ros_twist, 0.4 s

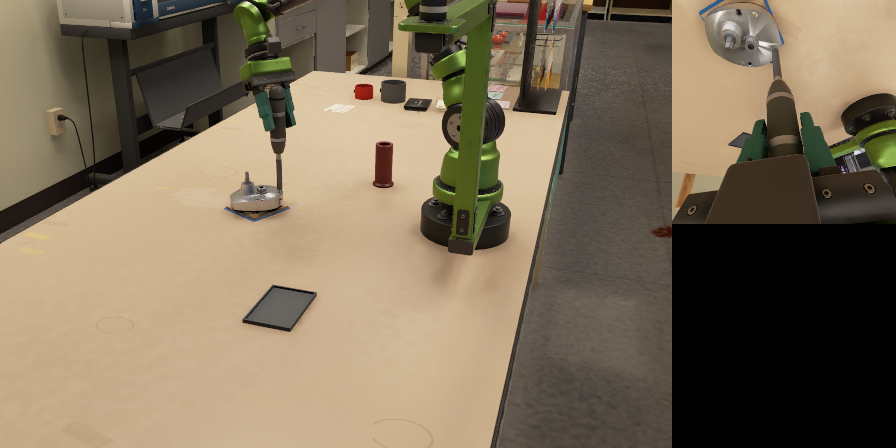R 376 19 185, -35 27 -90, -61 -79 0, 36. Camera -180 1260 576, 30 -86 -41, -94 -33 0

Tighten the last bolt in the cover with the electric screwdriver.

twist: {linear: {x: 0.000, y: 0.002, z: -0.010}, angular: {x: 0.00, y: 0.00, z: 0.00}}
gripper: {position: 0.028}
